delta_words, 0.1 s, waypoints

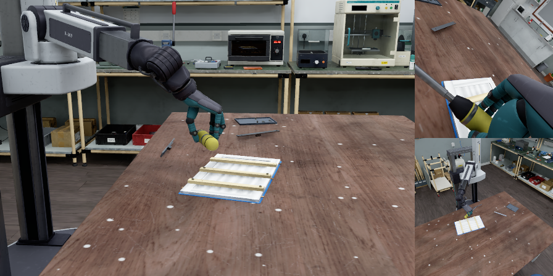R -5 313 1180, 0 100 1, 94 -1 35, 27, tips 16 22 122, 22 65 123, 5 65 123, -13 65 120, -27 61 108. Base. Camera 1165, 0 26 97, 100 0 0

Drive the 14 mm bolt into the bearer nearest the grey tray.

R right 0 close 15t501539483i498479494m500486494r501494498l500500500 B507342500
